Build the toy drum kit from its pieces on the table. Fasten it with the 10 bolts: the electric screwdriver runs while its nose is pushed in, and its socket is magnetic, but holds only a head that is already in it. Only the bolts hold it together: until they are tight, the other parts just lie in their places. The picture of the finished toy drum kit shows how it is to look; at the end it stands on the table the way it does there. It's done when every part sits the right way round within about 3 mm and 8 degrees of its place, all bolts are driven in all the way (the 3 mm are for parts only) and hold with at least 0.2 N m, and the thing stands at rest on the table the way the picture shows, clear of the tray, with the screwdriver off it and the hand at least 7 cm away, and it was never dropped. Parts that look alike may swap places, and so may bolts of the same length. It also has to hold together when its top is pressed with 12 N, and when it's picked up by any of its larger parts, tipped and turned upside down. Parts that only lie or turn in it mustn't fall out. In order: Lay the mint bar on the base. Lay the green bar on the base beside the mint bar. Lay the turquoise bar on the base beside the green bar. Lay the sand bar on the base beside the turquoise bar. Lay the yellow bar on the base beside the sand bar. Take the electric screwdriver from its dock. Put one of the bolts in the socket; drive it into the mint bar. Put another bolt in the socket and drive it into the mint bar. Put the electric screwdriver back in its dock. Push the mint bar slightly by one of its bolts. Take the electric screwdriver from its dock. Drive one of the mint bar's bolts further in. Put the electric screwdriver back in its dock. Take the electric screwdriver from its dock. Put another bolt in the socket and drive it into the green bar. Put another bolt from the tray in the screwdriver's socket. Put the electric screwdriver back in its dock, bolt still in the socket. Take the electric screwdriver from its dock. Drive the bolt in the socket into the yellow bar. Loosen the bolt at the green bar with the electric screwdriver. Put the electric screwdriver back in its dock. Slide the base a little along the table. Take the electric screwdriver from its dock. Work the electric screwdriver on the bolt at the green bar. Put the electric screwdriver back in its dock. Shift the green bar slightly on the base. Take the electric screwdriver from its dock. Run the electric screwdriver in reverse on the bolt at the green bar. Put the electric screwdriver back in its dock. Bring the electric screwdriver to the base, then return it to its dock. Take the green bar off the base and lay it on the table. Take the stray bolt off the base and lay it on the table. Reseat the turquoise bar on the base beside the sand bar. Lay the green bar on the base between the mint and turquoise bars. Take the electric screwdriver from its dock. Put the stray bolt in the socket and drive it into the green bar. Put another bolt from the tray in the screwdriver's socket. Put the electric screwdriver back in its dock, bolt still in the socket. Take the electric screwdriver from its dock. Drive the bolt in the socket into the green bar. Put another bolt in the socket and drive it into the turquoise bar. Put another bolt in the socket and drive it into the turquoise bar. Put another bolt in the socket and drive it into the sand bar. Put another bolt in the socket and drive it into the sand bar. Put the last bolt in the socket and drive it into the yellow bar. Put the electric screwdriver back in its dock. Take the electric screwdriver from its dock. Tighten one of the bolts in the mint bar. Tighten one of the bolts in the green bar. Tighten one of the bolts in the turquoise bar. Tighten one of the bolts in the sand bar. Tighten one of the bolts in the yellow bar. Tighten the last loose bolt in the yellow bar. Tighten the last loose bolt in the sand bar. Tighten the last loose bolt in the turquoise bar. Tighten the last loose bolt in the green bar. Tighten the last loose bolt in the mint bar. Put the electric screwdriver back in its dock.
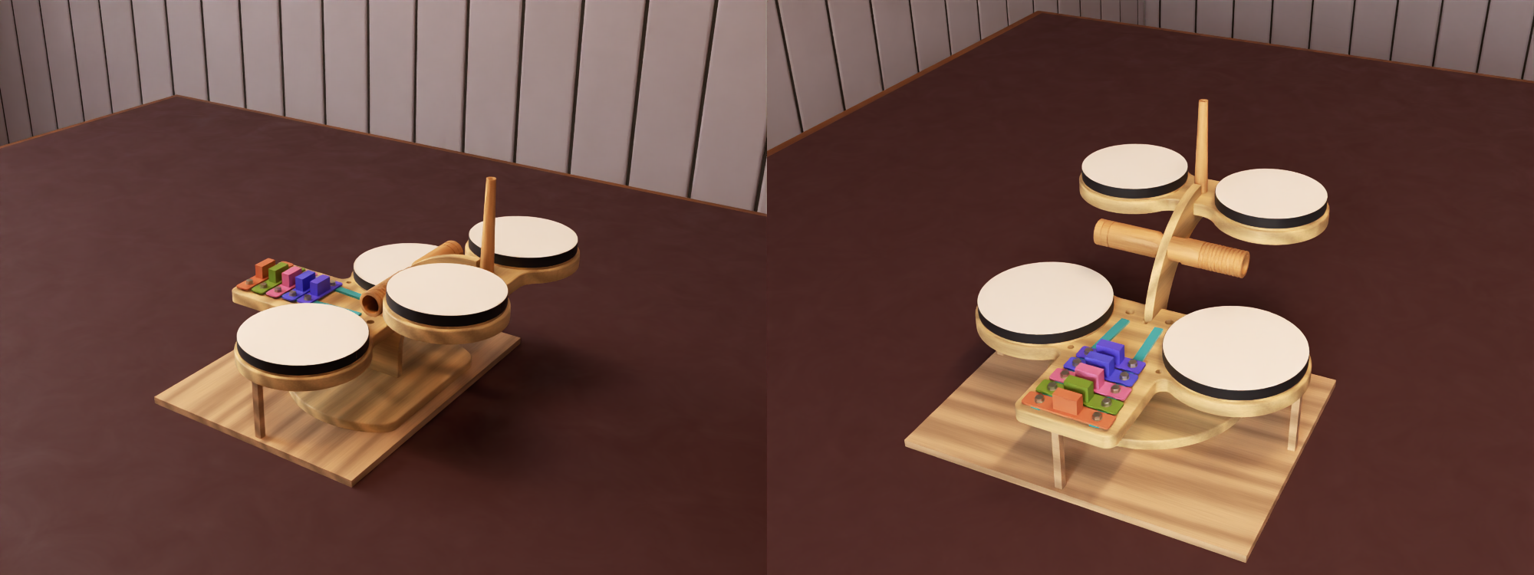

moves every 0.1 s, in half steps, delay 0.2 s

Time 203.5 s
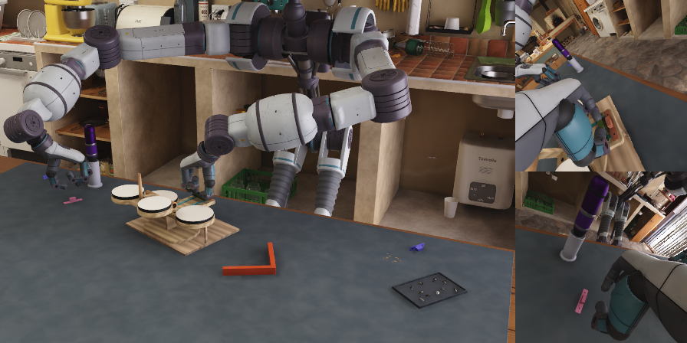C521 R356682678500600500587500549011t524536634i526580635m509554593e370587756 L456677651500600500574500433004t524459633i527425635m509445583e581595627

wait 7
L500502500
hold
L500502500
hold
